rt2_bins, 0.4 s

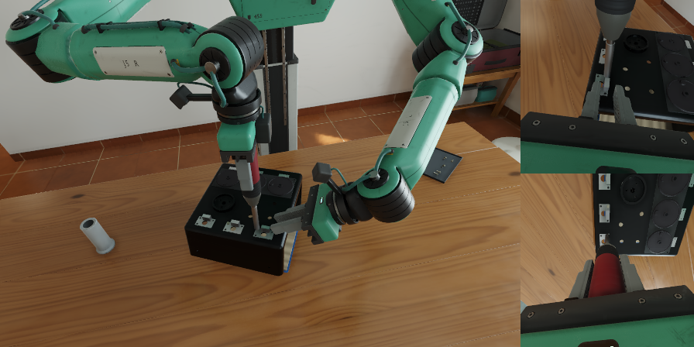R 594 -180 289, 1 0 -100, -96 27 -1, 36. L 614 -133 163, -32 -79 -53, -90 42 -10, 19. Camera 963 -194 624, -74 7 -67, 16 98 -8

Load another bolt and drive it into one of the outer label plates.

0 128 128 131 128 128 128 254 128 128 128 128 128 128 210
